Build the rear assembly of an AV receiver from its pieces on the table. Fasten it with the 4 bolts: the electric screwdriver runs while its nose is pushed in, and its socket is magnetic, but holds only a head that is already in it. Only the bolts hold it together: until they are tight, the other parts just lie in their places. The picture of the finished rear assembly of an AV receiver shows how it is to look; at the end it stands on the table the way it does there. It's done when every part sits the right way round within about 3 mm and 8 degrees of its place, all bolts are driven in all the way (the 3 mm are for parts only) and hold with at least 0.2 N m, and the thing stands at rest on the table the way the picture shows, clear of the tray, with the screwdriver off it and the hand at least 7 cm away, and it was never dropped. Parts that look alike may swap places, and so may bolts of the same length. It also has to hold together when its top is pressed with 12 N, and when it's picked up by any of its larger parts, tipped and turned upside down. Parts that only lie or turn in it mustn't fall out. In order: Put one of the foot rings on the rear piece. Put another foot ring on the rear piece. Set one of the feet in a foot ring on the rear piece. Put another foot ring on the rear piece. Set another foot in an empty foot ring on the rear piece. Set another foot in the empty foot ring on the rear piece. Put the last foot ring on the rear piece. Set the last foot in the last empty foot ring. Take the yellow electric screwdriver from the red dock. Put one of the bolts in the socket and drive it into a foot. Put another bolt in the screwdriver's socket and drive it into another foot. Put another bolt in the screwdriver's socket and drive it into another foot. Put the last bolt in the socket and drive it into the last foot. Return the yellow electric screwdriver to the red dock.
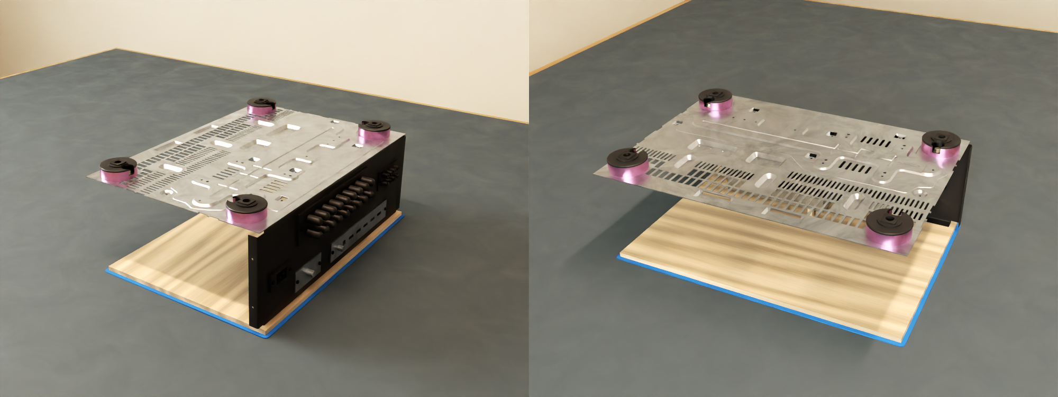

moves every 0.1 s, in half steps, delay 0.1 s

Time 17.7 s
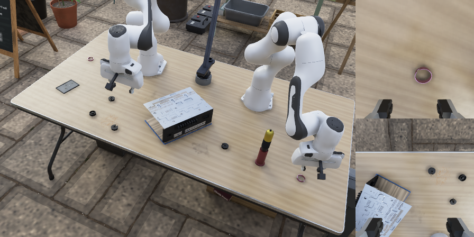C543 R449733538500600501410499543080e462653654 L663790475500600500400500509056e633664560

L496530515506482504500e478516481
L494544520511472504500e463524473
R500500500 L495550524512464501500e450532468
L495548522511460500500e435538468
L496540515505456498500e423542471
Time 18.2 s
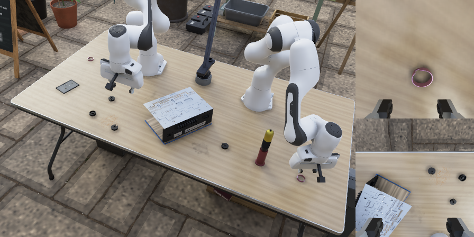C543 R449733538500600501409499543080e462653654 L662798479497600506401498489056e627669555

L495526504502456495500e416544479
L496510491497460493500e415542488
L494494481492468493500e420538497
L492486477490476493500e431532503
L492484477491482495500e448524506
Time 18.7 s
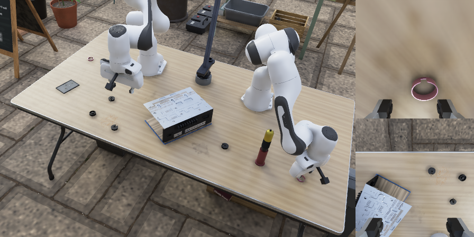C543 R449733538500600501410499543080e462653654 L661803480498600505412501453056e606680550

L495490485494490496500
hold
L500500500
hold
hold
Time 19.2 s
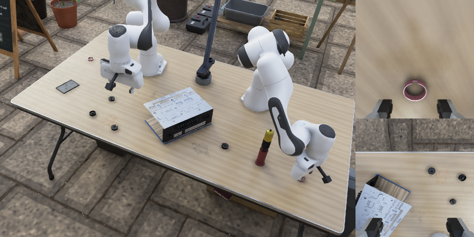C543 R448733538500600501410499543080e462653654 L660801476501600500416501446056e599682551

L500500500
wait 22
L500500500500502500500
L499502503500514500500
L499506503500528500500
L497508503500536500500e504500498
L495506504500538500500
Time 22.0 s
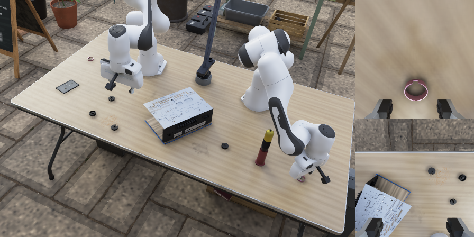C543 R448733538500600501410499543080e462653654 L660802477501600500411501455056e600682551

L497506503500538500500
L499506503500536500500
L497506503500528500500
L496504502500522500500
L500504500500518500500
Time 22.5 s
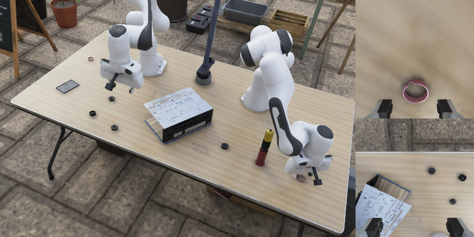C543 R448733538500600501410499543080e462653654 L659804478500600500401500489056e602681551

L500504500500518500500
L500504500500516500500
L498506501500516500500
L498506501500514500500
L498508501500512500500
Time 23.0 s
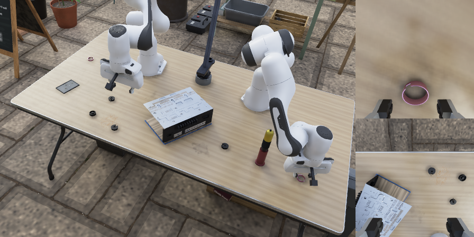C543 R448733538500600501410499543080e462653654 L659805478500600500400500505056e604681550

L498512501500508500500
L501518502
L501516502e495512494
L501512502
L497506499
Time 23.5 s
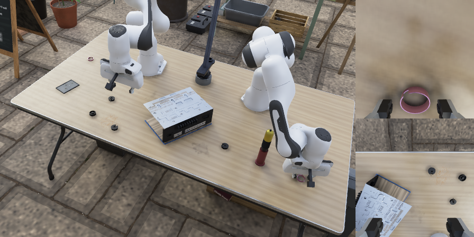C543 R448733538500600501410499543080e462653654 L659808478500600500400500510056e604683549

hold
L500500500
L501500502500500500476
L500500500
hold
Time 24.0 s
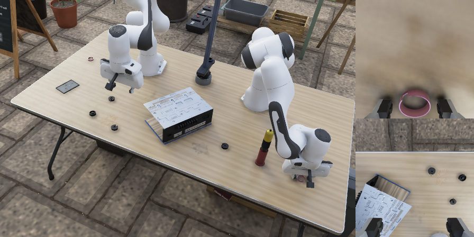C543 R449733538500600501409499543080e462653654 L659809478500600500400500510056e604683549

hold
hold
hold
L500500500500500500494
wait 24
R500500500500500500476
R500496500 L501488502
R499492503 L499470503
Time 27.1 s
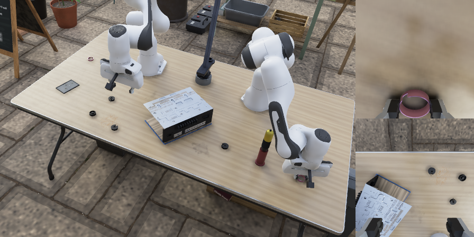C543 R449733538500600501410499543070e462653654 L658809478500600500400500510036e604683549

R496490506 L485452491500504500500
R493492508500498500500 L463446477500508500500
R491494513500496500500 L438448464500518500500
R490496516500494500500 L421454457502530499500
R487500519500494500500 L409460454502540499500e474492520
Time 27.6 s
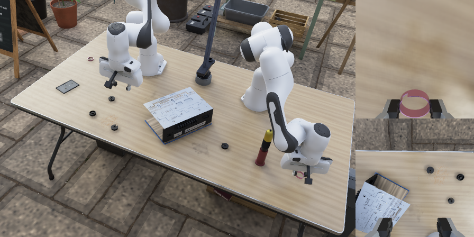C543 R447731540500600501409499541056e462652656 L649796473500600500402500519036e601676556

R486504522500492500500 L402464454500548500500
R484504523500490500500 L401466457498554501500
R484506523500488500500 L401468457498556501500
R480510524500488500500 L399472460500558500500
R480508524500488500500 L396472464500558500500e484504507
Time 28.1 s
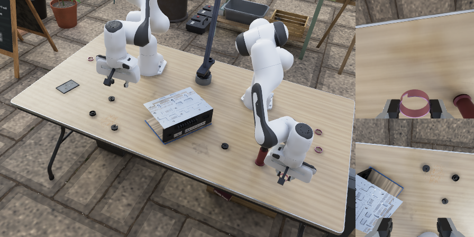C543 R443733546500600501405499532056e462650661 L623787461501600500422500562036e596675559

R481510526500488500500 L394474469501556502500
R483510525500488500500 L394476473500554500500
R482512523500488500500 L393476478498556501500
R482514523500488500500 L390476484499556503500
R481514526500488500500 L391476492501556502500e482506508
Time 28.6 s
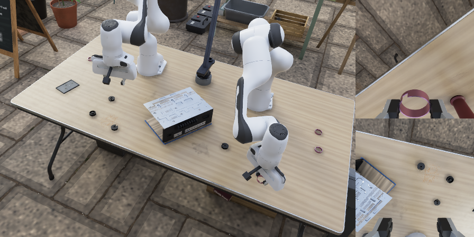C543 R438735552500600501402499522056e461649664 L598781454501600500459500591036e593676560

R481512526500488500500 L391478501500556500500
R481514526500488500500 L390480508498556501500
R483514525500486500500 L391480512498556501500
R482514523500486500500 L394480522500556500500
R482516523500488500500 L394482533500556500500e480496520
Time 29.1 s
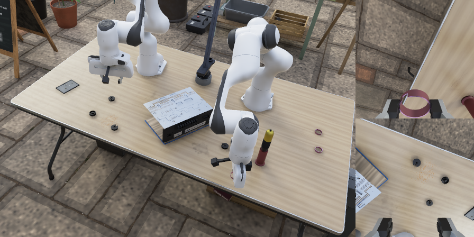C543 R434739558500600501400500510056e461647668 L569776455500600500511500599036e589677563

R482516523501488502500 L396482543501556502500
R483516525501488502500 L399484554501556502500
R485514524500488500500 L409484561500556500500
R482514523500488500500 L413488570500556500500
R482514523500488500500 L419490574500554500500e490482535
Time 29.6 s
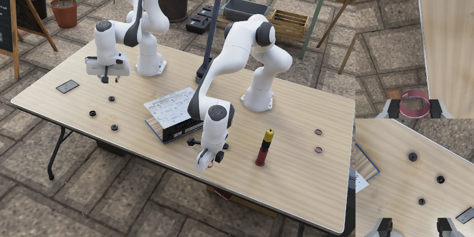C543 R429743565499600501400499497056e461647671 L540771469500600500564500577036e585673571

R481514526500488500500 L421492577501554502500
R481514526500488500500 L423494583500556500500
R483516525500488500500 L430496589500556500500
R483516525500488500500 L434498596502556499500
R482516523500488500500 L439500598502554499500
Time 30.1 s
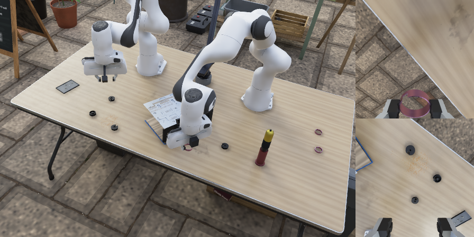C543 R424747572499600501401499485056e461646674 L520769491500600500594500534036e584667580

R482516523500488500500 L442500601501548502500
R484516523500490500500 L448500605501540502500e500480539
R484514523500492500500 L453500605500532500500
R483514521500494500500 L457504603501522497500
R485512520 L462510596502512499500
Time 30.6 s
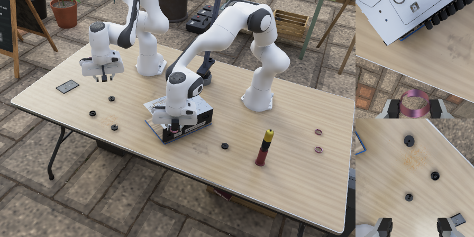C543 R419751578499600501403500475056e461646676 L506769518500600500600500496036e585662589

R489510518 L468516585
R490508516 L478518567
R491510513 L487516548
R492510512 L492516530
R493508510 L496518515
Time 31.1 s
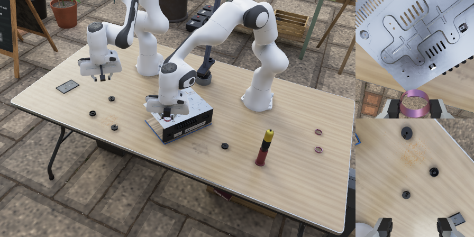C543 R416754582500600501403500475056e460646677 L500773536500600501600500493036e584662594

R494506507 L499514507
R497502503
hold
hold
hold
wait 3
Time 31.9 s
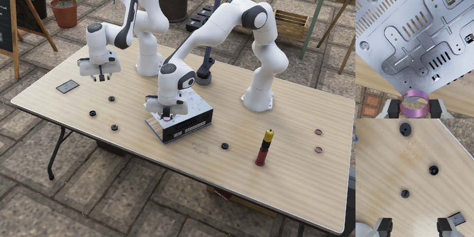C543 R415755584499600501403500475056e460646677 L499775538500600501600500493036e583662594

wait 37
L497504499500502500500
L493514499498502501500
L490524498498502501500
L492526497498502501500
L496520495498502501500
L499514498
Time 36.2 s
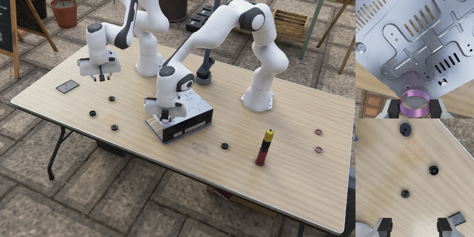C543 R415755584499600501403500475056e460646677 L498779537500600500600500491036e581664593

L500512500
L498508501
hold
L500502500
hold
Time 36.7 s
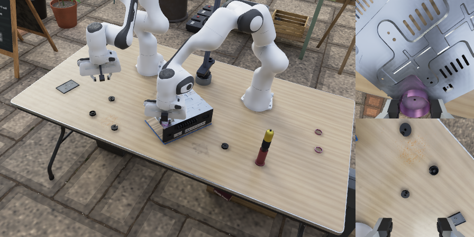C543 R415755584499600501403500475056e460646677 L498782537500600500600500491036e579666592

hold
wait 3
L500500500500500500514
L500500500500500500512
hold
hold
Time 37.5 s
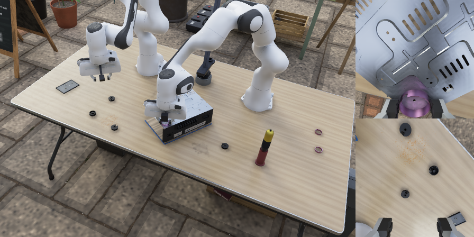C543 R415755584499600501403500475056e460646677 L498782537500600500600500491046e579666592

hold
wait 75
L500492500500500500508
L500476500
L505456491
L517446475500498500500
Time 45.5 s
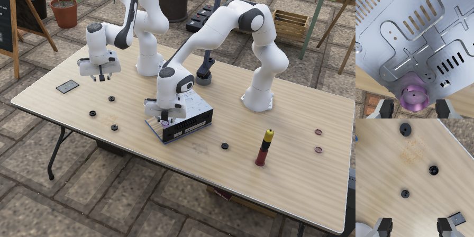C543 R415755584500600501403500475056e460646677 L498779537499600499600501491056e580665592

L531442453502492499500
L543444435502486499500e527482497
L550446422500482500500
L554452421500478500500
L560456420500472500500
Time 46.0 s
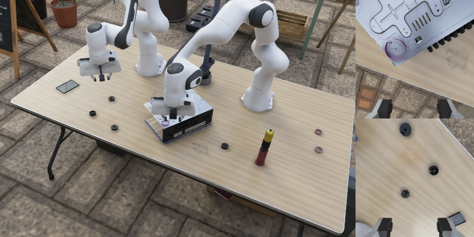C543 R415755584500600501403500475056e460646677 L509763520499600500600501504056e589659591

L566460422500470500500
L569462420500468500500
L572466421500468500500
L575470424502468499500
L578470425500468500500
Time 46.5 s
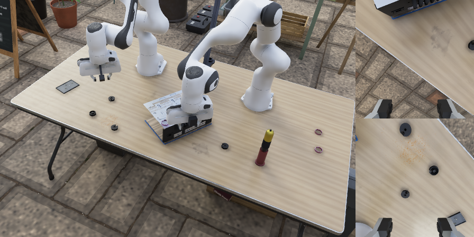C543 R415755584500600501403500475056e460646677 L526755501499600500595501530056e595657588

L580472429500468500500
L581476432500470500500e512498488
L585480435500470500500
L586482437500468500500
L592484441500468500500
